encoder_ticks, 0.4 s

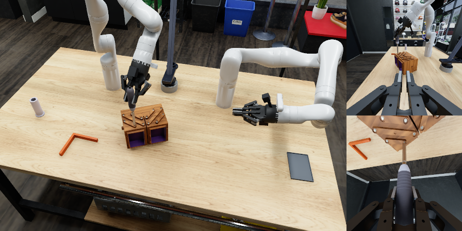R joints 30 19 -37 103 59 66 75, 463 -49 310, 65 -15 -75, 23 97 0, 29. L joints -83 75 -72 95 -9 80 108, 400 387 266, 0 -99 -14, -100 0 0, 8. Camera 1250 296 1046, -69 -15 -70, -22 98 1
2386,2265,1626,3215,2719,2804,2899,29,1106,2897,1231,3129,1942,2962,3275,8

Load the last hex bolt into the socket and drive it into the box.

2389,2268,1627,3218,2722,2804,2892,0,1107,2896,1232,3129,1942,2962,3274,9
